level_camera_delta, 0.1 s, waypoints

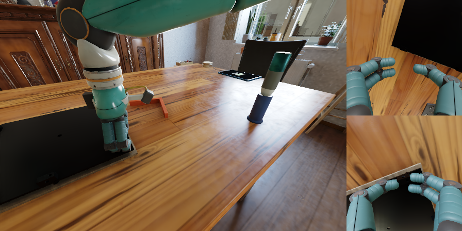R -123 222 226, 0 100 1, 21 1 -98, 17, tips 0 -18 129, 12 18 130, -12 15 129. L -493 128 257, 0 100 0, 76 0 -65, 32, tips 0 25 129, 12 -24 130, -12 -24 130. Base. Camera 1000, 0 54 84, 100 0 0

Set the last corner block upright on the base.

R501500501500501500486t500502499i500496499m500501500 L500500500500500500501t500500502i500500500m500500500
